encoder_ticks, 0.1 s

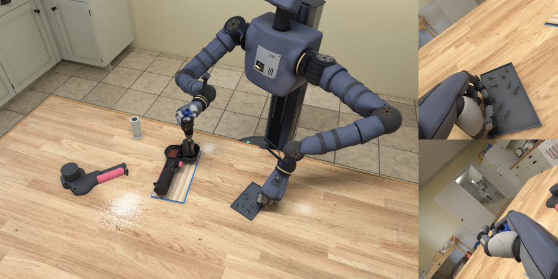R joints 55 16 -60 103 -13 -52 146, 632 90 268, 50 87 -3, 87 -49 7, 0, tips 37 64 102, 20 39 69, 6 37 69, -9 33 68, -22 31 67. L joints 95 75 -116 113 50 -46 78, 523 353 19, 3 -19 -98, -96 -29 3, 6, tips 18 -32 107, 18 -63 108, 6 -43 74, -10 -40 66, -22 -39 59. Torso joints 576. Base. Camera 1151 725 1016, -49 -52 -70, -73 69 0
2671,2227,1369,3225,1898,1456,3711,0,37,64,102,20,39,69,6,37,69,-9,33,68,-22,31,67,3133,2904,728,3334,2615,1523,2932,6,18,-32,107,18,-63,108,6,-43,74,-10,-40,66,-22,-39,59,576,0,0,2048

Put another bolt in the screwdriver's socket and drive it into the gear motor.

2667,2229,1368,3227,1898,1457,3708,0,34,74,97,20,45,51,5,44,52,-10,40,47,-22,39,45,3115,2879,732,3318,2605,1500,2990,6,18,-32,107,18,-63,108,6,-44,73,-10,-40,66,-21,-39,59,576,0,0,2048
